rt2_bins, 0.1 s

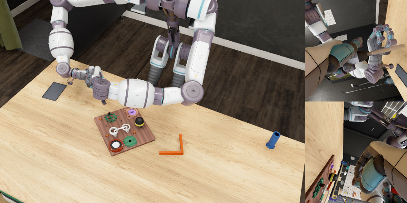R 481 -214 891, 39 89 -23, -90 43 12, 0, tips 24 49 133, 28 66 135, 9 54 85. L 558 -281 1033, -2 -94 -35, 99 2 -11, 0, tips 84 -118 98, 31 -42 82, 7 -44 70. Base. Camera 1550 543 2149, -64 -26 -72, -43 90 5

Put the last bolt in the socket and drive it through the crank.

0 128 128 128 128 127 129 255 128 128 128 128 128 128 128 128 128 128 128 129 128 128 128 255 128 128 128 128 128 128 128 128 128 128 128 128
